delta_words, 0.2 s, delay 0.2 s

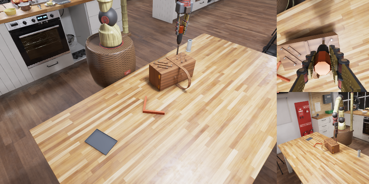R 262 496 1135, -2 100 0, 92 2 39, 32. Base. Camera 1587, -2 67 74, 100 2 0

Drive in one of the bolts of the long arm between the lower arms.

R right 1 up 11 away 1 tipaway 0 close 32
